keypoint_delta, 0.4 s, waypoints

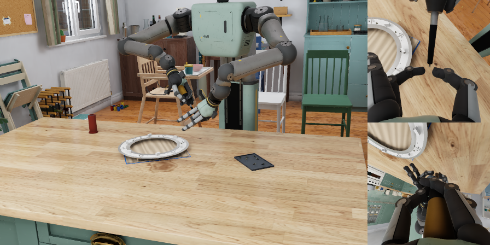R -8 438 1831, 35 67 -65, 69 29 67, 21, tips 0 -3 143, 23 -8 141, 0 36 147, -23 -8 140. L 48 525 1777, -39 73 56, 82 0 57, 13, tips 0 16 129, 23 -101 131, 0 -14 131, -23 -98 133. Base. Camera 622, -1 28 96, 100 4 0

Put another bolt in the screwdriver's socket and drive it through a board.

R493489508511505511490496490t500518489i500500500m500472492r500501500 L500500500496500498504500503t500500500i500498498m500499500r500496496 B500500500
